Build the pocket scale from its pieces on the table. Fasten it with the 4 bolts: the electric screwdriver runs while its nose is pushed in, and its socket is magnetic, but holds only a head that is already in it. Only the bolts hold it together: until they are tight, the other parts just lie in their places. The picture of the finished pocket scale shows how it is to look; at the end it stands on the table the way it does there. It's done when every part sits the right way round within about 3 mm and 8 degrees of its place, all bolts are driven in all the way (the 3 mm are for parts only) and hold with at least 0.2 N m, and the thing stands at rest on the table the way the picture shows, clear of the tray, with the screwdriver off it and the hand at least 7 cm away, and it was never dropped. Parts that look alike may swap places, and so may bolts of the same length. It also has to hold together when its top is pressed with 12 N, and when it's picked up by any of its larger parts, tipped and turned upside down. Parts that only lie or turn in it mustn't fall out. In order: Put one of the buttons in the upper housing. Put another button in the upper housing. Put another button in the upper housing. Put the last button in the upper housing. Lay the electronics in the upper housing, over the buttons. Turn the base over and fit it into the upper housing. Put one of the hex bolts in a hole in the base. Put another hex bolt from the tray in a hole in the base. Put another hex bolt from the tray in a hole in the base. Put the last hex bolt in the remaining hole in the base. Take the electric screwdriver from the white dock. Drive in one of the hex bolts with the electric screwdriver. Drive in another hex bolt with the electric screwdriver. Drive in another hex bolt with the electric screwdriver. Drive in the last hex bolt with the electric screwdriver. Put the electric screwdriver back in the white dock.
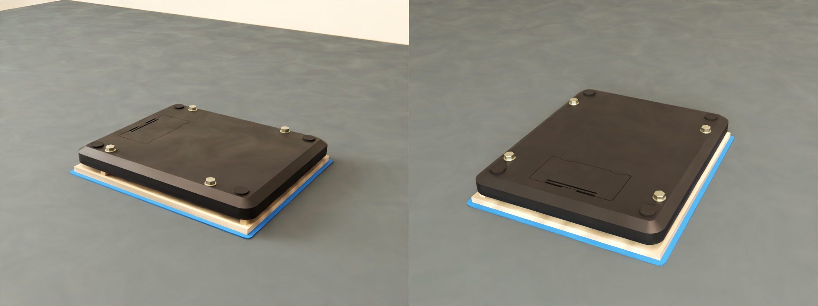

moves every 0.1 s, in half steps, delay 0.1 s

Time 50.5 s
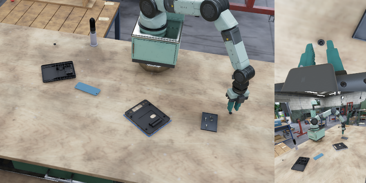C544 R632802538500600499404500474026e594685580

R500506503500464500500
R499506502500464500503
R499508502500464500500
R499510502500464500500
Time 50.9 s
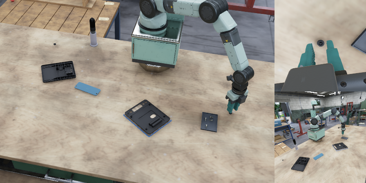C544 R631804538500600499414500449026e592686578

R500508503500464500497
R499508502500464500500
R500508503500464500500
R499508502500466500500
